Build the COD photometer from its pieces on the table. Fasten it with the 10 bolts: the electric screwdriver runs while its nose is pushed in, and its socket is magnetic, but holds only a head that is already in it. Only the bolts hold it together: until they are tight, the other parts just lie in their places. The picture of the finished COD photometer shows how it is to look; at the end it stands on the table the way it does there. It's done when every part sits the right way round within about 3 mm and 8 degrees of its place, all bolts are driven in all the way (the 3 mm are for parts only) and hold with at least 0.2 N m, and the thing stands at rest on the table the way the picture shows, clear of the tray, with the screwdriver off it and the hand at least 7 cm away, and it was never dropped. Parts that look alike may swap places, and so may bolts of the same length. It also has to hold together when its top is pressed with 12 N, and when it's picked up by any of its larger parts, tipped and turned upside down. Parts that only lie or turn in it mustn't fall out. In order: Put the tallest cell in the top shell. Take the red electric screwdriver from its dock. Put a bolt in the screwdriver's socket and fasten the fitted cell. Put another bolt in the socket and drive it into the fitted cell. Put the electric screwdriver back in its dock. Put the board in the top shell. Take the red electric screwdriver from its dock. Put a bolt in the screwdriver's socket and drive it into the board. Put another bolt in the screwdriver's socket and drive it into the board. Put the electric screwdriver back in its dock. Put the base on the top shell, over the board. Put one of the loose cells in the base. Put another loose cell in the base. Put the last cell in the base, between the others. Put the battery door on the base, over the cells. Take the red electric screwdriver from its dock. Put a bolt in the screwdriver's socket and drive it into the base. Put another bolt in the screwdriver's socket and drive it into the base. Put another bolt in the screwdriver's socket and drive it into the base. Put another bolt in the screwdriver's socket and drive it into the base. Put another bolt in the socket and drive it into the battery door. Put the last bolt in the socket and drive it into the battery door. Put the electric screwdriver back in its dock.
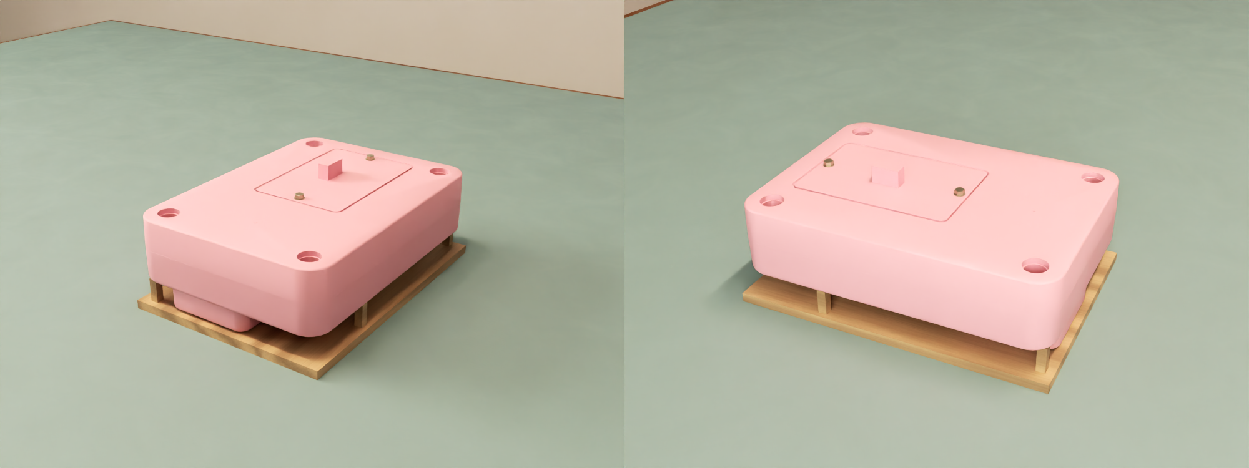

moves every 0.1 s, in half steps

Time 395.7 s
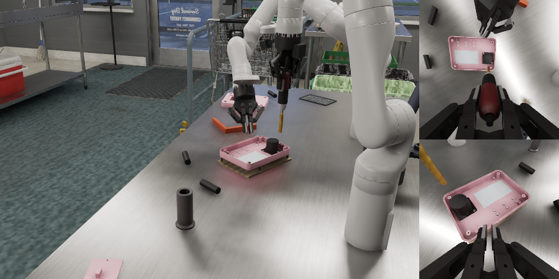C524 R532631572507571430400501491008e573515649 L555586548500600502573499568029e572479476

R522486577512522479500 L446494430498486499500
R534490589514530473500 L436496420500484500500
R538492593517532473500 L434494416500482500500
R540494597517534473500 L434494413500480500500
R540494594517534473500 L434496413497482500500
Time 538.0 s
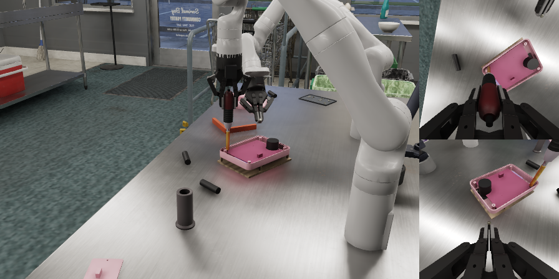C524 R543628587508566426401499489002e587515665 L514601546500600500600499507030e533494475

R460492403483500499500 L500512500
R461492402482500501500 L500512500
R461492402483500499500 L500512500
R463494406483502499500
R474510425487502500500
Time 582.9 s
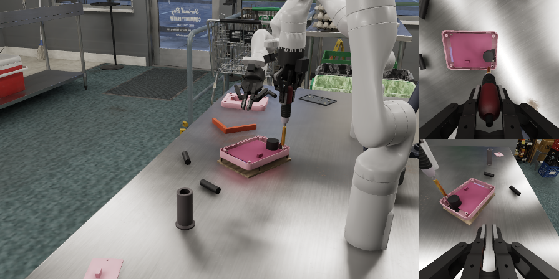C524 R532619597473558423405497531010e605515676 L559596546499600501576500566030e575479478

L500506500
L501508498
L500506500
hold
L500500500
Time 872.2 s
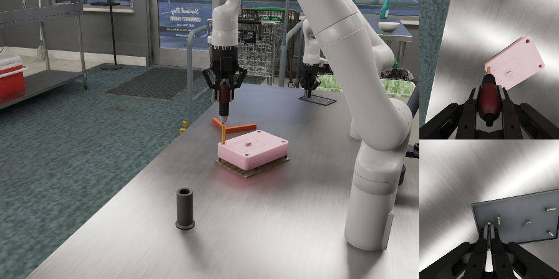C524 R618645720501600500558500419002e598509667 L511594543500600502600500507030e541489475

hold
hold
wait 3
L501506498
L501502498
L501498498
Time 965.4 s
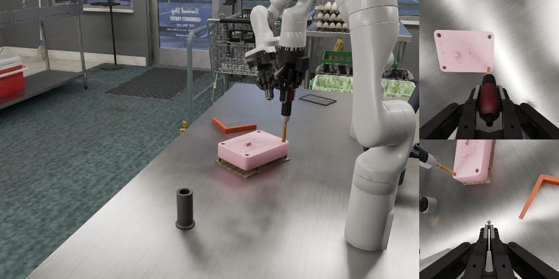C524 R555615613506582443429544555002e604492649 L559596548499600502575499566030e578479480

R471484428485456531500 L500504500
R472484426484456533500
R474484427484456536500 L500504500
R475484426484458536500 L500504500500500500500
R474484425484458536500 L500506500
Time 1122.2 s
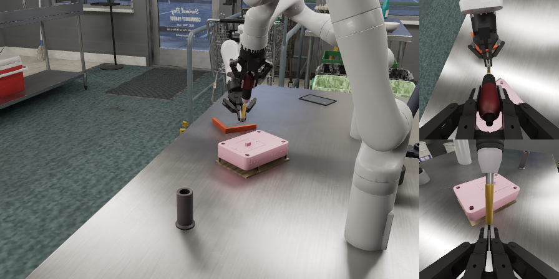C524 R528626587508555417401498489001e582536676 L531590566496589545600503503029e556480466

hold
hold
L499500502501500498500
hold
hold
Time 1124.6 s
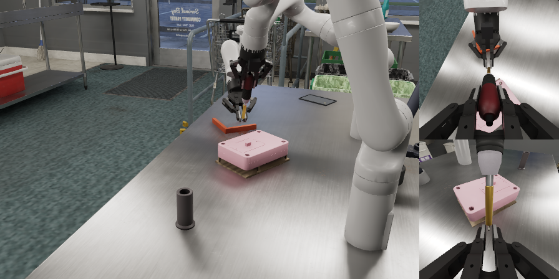C524 R528626587508555417401498489010e582536676 L531590566496590544600501506029e556480466

L500498500
hold
hold
hold
hold
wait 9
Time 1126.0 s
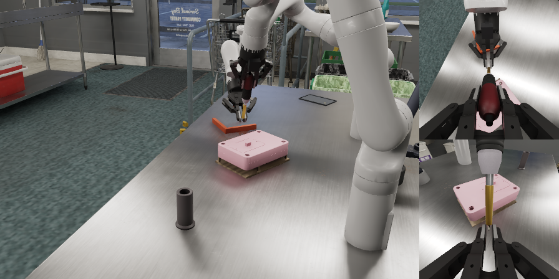C524 R528626587508555417401498489010e582536676 L531590566496589544600501506029e556480466

hold
hold
hold
hold
hold
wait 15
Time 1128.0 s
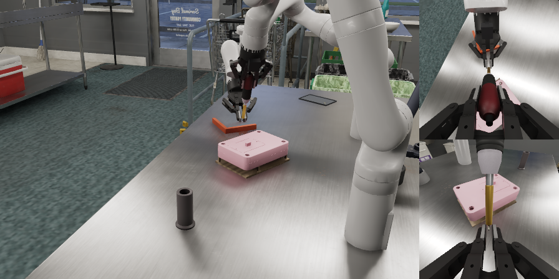C524 R528626587508555417401498489010e582536676 L531590566496589544600501506029e556480466

hold
hold
hold
hold
hold
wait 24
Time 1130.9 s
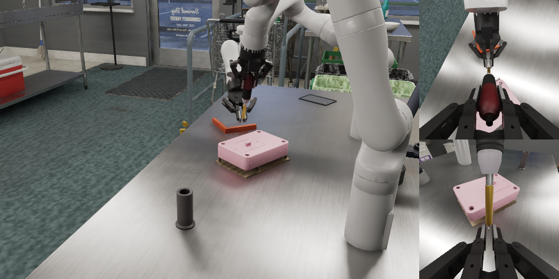C524 R528626587508555417401498489010e582536676 L531590566496590544600501506029e556480466

hold
hold
hold
hold
hold
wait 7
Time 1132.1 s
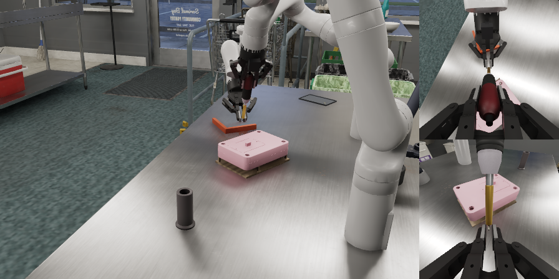C524 R528626587508555417401498489010e582536676 L531590566496590544600501506029e556480466

hold
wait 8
R499498502 L500496500
R499490514 L501486493
R497482529 L500474484
R502480542502504494500 L494472472494500501500
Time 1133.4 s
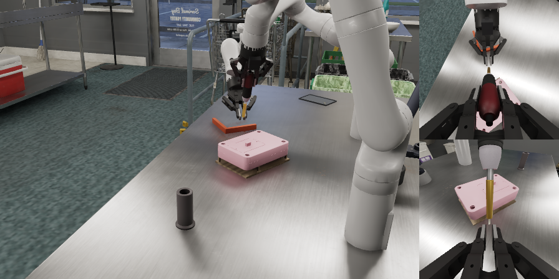C524 R528624590508555417401498489010e583535677 L531588565496589544600501506029e558479464

R511486547506508487500 L488480457486500499500
R523496557513518474500 L479490437475500496500
R536504567518526465500 L473496419467500496500
R544508569519532461500 L467498407463500495500
R548508575520534459500 L469498408460500496500
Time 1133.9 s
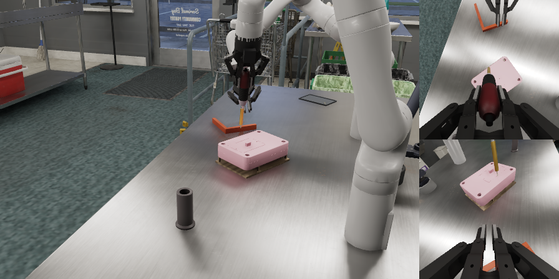C524 R534623603508561421402518505010e591525676 L526585550498596526600500506029e559479463

R548508575521536458500 L470500416464500497500
R547506572521536461504 L478506436471500497500
R547506572522538464500 L486516463483500499500
R547506572522538464500 L496522486
R550508571522540464497 L501518498
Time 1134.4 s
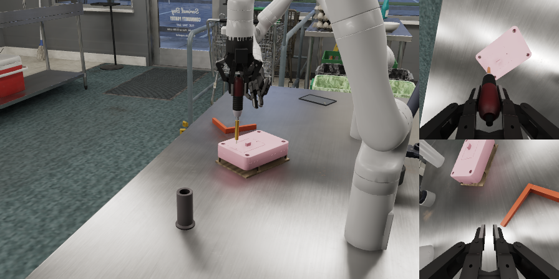C524 R548626625506573432425548545014e599512670 L520587534501600503600499506029e555481467

R552508570520542465500
R553508568521542468500
R554508567521542468500
R555508565520544469500
R557508564521546471500
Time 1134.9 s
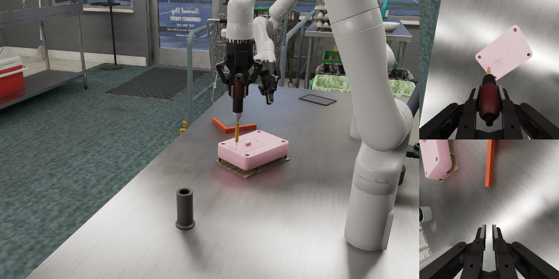C524 R562628643505583444466554577011e605502664 L520588534500600503600500506029e555481467

R558508562520546472500
R557506559520546472504
R562506560520548475500
R562504557520548478500
R564506557520548478500
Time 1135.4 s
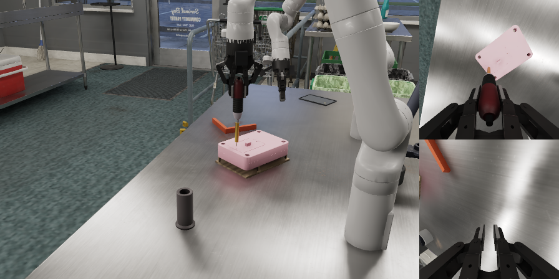C524 R578630659503590457515542590015e610495658 L520588534500600503600500506029e555481467

R564508554519548479500
R566508556519550482500
R568506552519552482500
R569506551519552482500
R572508548520552485503
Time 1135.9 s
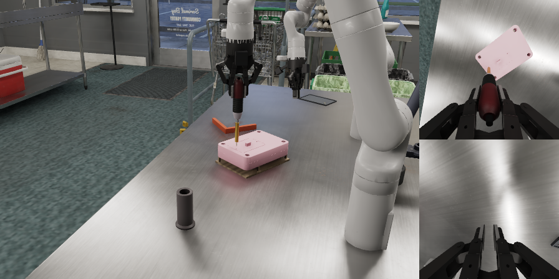C524 R596631673502596472560521577015e614491654 L520588534500600503600500506029e555481467

R573508546518552487500
R572506545519552489497
R572506545519554489500
R574506545518554491500
R576506546518554494500
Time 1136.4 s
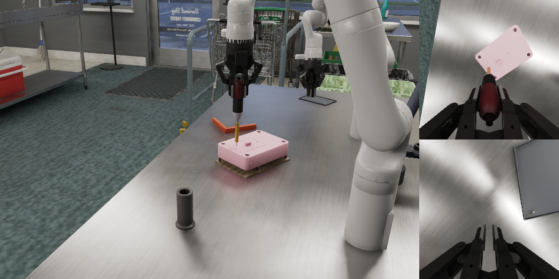C524 R615633685501599486591504540013e618489652 L520588534500600503600500506029e555481467

R575506548518554497500
R567504538515548497500
R558502534514542499500
R544502522511530499500
R529502515507518498500
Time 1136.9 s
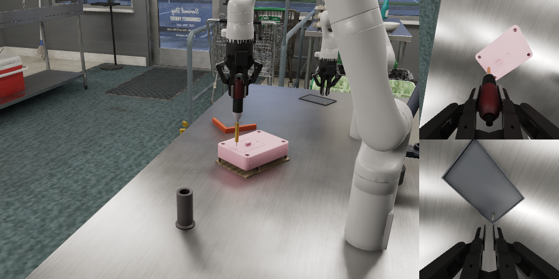C524 R630634694500600498600500503013e624488653 L520588534500600503600500506029e555481467

R514500509504510498500
hold
hold
R499500502500498500500
hold
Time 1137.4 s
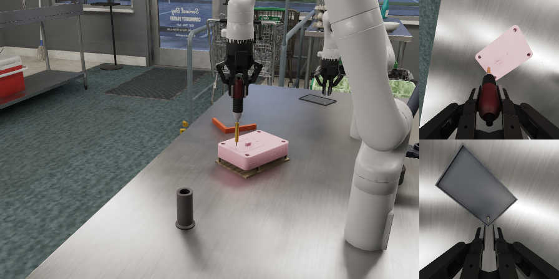C524 R633634695501600501600499497013e624488653 L520588534500600503600500506029e555481467

R500500500
hold
hold
hold
hold
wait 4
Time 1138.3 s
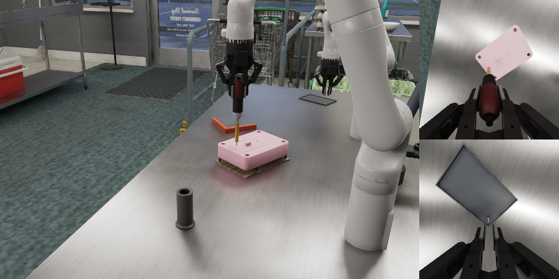C524 R633634695501600501600499497013e624488653 L520588534500600503600500506029e555481467

hold
hold
hold
hold
hold
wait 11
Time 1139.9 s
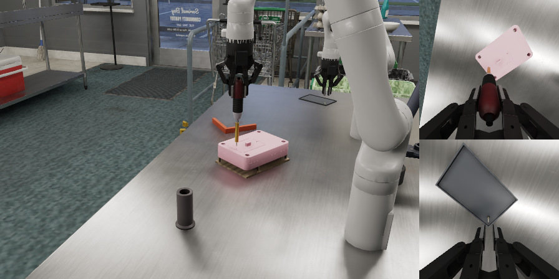C524 R633634695501600501600499497013e624488653 L520588534500600503600500506029e555481467

hold
hold
hold
hold
hold
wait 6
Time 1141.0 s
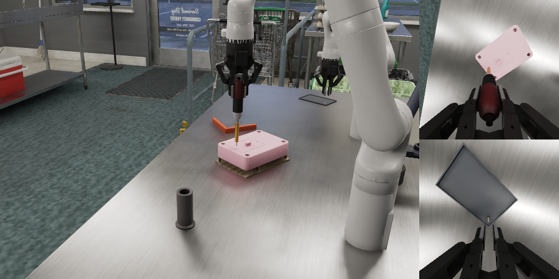C524 R633634695501600501600499497013e624488653 L520588534500600503600500506029e555481467

hold
hold
hold
hold
hold
hold
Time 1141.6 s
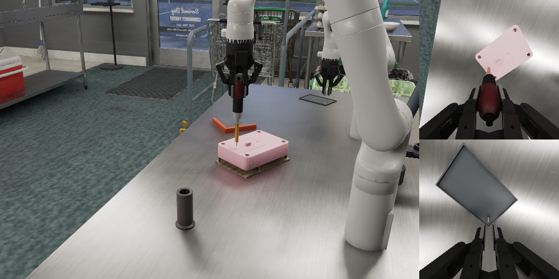C524 R633634695501600501600499497013e624488653 L520588534500600503600500506029e555481467

hold
hold
hold
hold
hold
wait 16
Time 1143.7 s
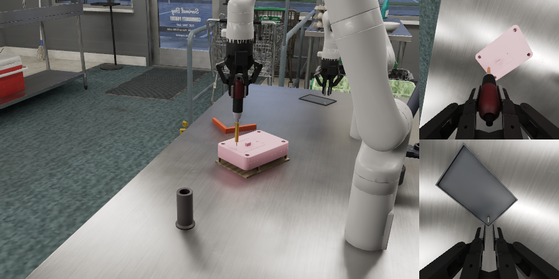C524 R633634695501600501600499497013e624488653 L520588534500600503600500506029e555481467

hold
hold
hold
hold
hold
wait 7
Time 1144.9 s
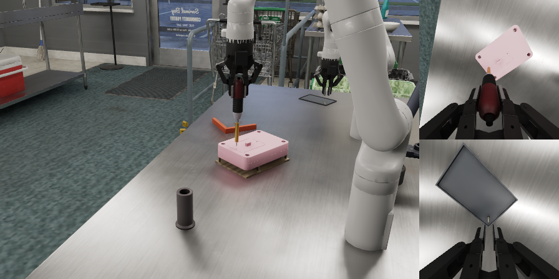C524 R633634695501600501600499497013e624488653 L520588534500600503600500506029e555481467

hold
hold
hold
hold
hold
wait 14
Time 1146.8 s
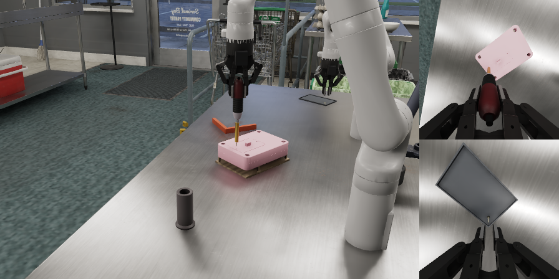C524 R633634695501600501600499497013e624488653 L520588534500600503600500506029e555481467

hold
hold
hold
hold
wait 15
R500502500
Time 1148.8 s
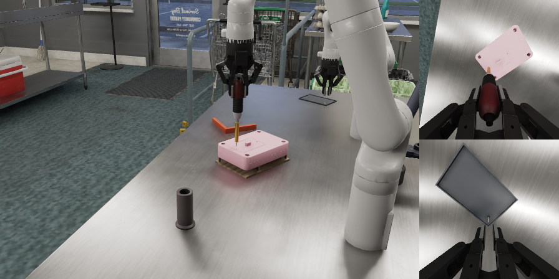C524 R633634695501600501600499497013e624488653 L520588534500600503600500506029e555481467

R500512500 L500502500
R498524499 L500506500
R498534499 L500508500
R500534500 L500508500
R501528498
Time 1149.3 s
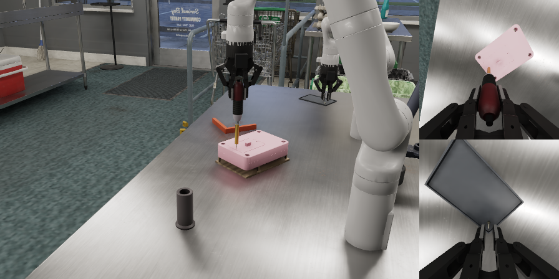C524 R633641695501600500600499497013e623491658 L520590534500600503600499506029e554481467

R500518500
R500512500
R499510502
R499506502
hold
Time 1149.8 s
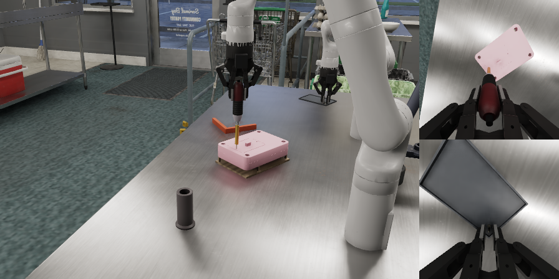C524 R633644695501600500600499497013e624493661 L520590534500600503600500506029e554481467

R500500500500502500494
hold
hold
hold
hold
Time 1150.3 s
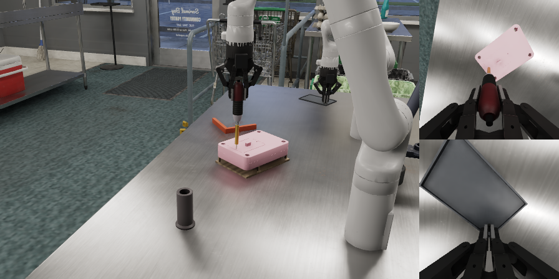C524 R633644695501600501600499496002e623493661 L520590534500600503600500506029e554481467

hold
hold
hold
hold
hold
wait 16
